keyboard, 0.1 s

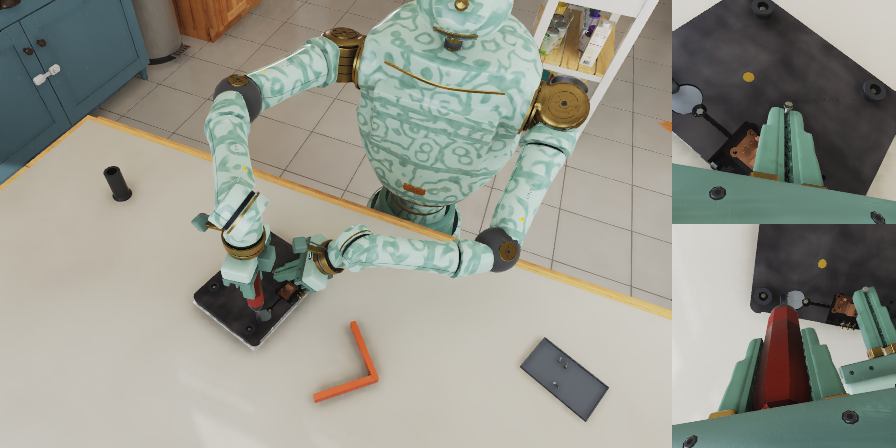R -122 735 448, 0 100 0, 22 0 98, 30. L -83 850 543, -75 65 11, 14 -1 99, 3. Base. Camera 1671, 3 78 63, 100 -4 0

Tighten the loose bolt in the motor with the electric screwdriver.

R> x10 L> a1 f5 w1 z3
